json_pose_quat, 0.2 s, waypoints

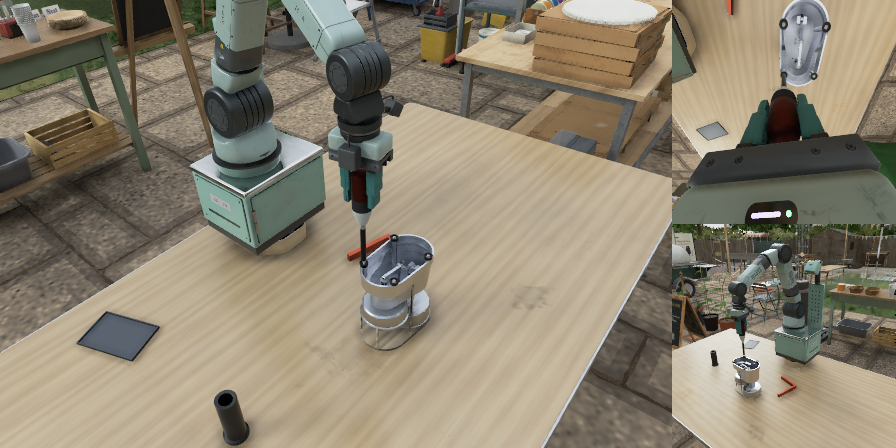R 405 -99 348, 0 0 -100, 98 17 0, 37. Camera 862 -647 848, -54 57 -62, 75 66 -5
{"arm": {"position": [0.405, -0.099, 0.348], "rotation": [0.000, -0.643, -0.766, -0.001], "gripper": 0.037}}

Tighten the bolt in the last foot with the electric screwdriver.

{"arm": {"position": [0.406, -0.097, 0.348], "gripper": 0.027}}
